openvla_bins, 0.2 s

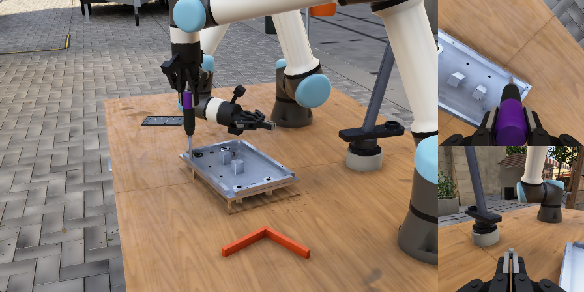R 139 -62 1510, 85 27 -45, -52 34 -78, 1. L -81 -130 1381, 3 93 38, -85 -17 49, 31. Camera 1393, -4 -93 -38

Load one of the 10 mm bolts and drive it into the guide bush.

128 128 128 128 128 128 1 128 128 128 128 128 128 0
